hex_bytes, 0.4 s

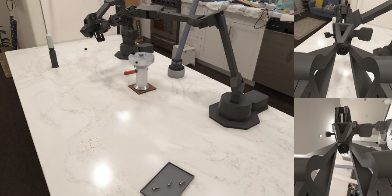R -200 250 1203, 75 -35 -57, 28 94 -21, 20. L -183 243 1193, -75 36 56, 60 0 80, 19. Camera 565, 0 49 87, 100 0 0

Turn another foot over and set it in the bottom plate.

7FA7F57EA8087FC7FC7CE8088008027FE80E7FCC60
